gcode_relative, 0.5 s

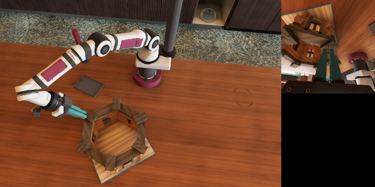R 387 -229 211, -17 46 -87, -95 -33 1, 6. Camera 707 46 936, -53 -6 -85, -12 99 0

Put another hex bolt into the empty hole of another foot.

G91 G1 X-0.2 Y-0.3 Z-3.0 A0.0 B0.0 C0.0 S0.0
